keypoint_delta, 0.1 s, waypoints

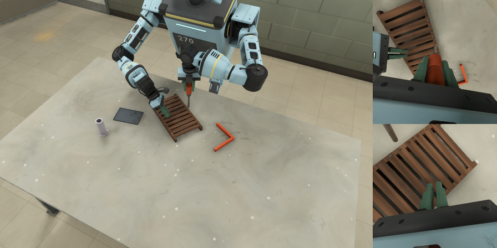R -103 1058 965, 50 83 -24, -4 -26 -97, 8. L 14 920 1019, 0 100 0, 100 0 -2, 30. Base. Camera 1118, 0 76 65, 100 0 0

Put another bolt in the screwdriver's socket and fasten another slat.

R487495497472516506500504506 L500498500470501501528501500 B500500500
